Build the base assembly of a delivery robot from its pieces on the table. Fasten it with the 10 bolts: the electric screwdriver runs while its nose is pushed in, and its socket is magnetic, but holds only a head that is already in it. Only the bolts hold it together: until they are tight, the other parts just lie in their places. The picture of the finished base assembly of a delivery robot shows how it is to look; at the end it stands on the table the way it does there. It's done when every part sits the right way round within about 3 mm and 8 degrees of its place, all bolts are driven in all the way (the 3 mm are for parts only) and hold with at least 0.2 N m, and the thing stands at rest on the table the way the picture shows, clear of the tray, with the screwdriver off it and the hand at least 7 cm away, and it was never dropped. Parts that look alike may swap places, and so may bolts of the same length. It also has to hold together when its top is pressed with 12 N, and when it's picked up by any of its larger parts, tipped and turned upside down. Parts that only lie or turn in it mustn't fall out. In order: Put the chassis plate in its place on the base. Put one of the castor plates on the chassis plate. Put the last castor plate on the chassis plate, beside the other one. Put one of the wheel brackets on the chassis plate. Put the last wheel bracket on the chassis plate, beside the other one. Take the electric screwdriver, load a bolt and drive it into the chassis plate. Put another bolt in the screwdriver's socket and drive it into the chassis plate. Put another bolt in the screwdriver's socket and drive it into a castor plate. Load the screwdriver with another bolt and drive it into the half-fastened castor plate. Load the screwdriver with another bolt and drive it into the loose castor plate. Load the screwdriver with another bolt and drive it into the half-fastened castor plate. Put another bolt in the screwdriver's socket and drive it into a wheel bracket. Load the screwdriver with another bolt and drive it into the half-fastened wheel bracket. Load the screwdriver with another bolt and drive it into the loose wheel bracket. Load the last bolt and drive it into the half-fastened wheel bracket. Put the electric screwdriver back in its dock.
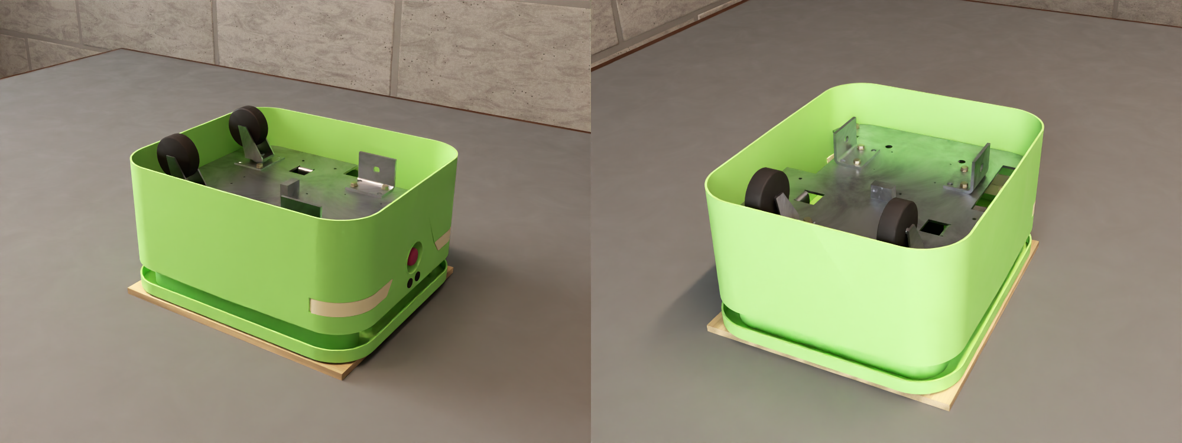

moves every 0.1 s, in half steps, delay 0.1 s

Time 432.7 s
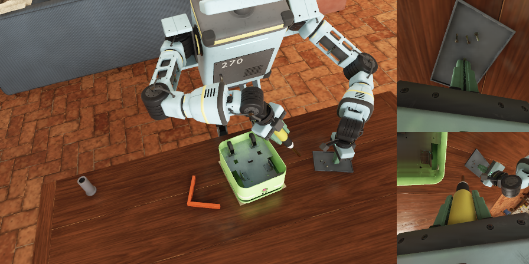C550 R547711403549587502563463569036e445672420 L609779418500600499494501600002e639717489

hold
hold
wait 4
L501500502500500500514
L499500503500500500510
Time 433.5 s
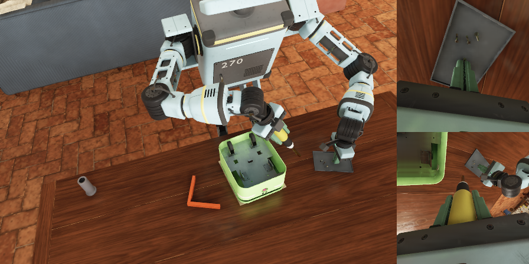C550 R547711403549587502563463569036e445672420 L609779418501600499494501600003e639717489

hold
L500500500
L500496500
L499484498
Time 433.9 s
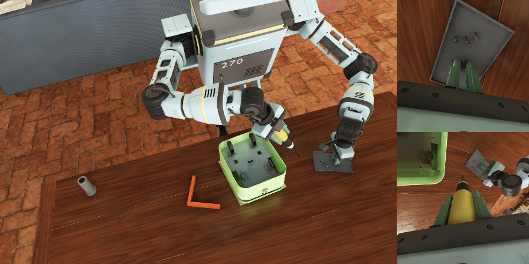C550 R547711403549587502563463569036e445672420 L609779418501600500494500600012e639717489

L499470498
L500460500
L500458500
L500464500
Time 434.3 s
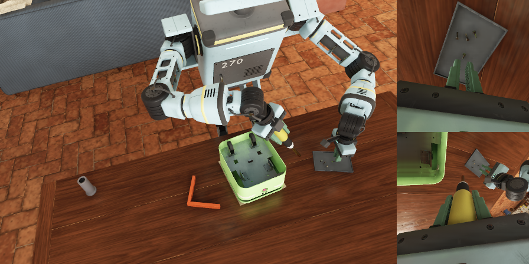C550 R547711403549587502563463569036e445672420 L609772418501600499494501600012e640715489

L500476500
hold
hold
hold
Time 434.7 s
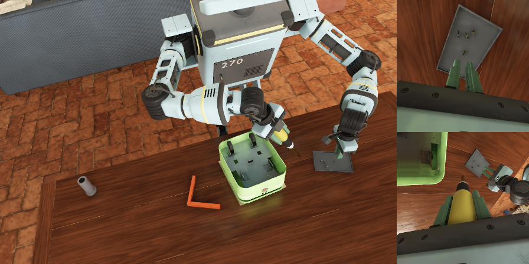C550 R547711403549587502563463569036e445672420 L609767418501600499494501600012e641713488

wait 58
L501504502500500500503
L501518502
L500532500
L498538501501500502495
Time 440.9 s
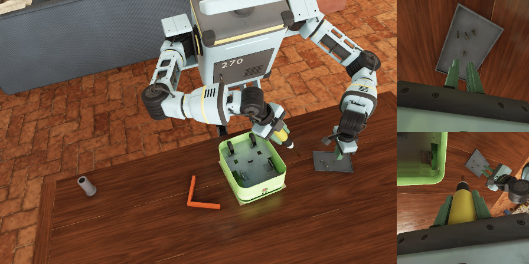C550 R547711403549587502563463569036e445672420 L609770418501600500494500600015e641714488

L498538501
L500530500500500500500
L500522500
L500514500
